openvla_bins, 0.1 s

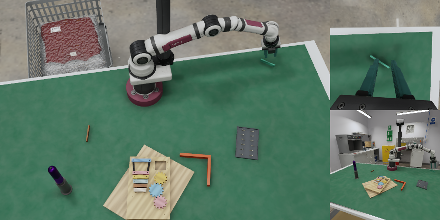R 505 -264 1813, 25 29 92, 97 -11 -22, 30. Camera 1504, -1 -50 -87

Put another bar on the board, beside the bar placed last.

128 129 130 134 129 140 96
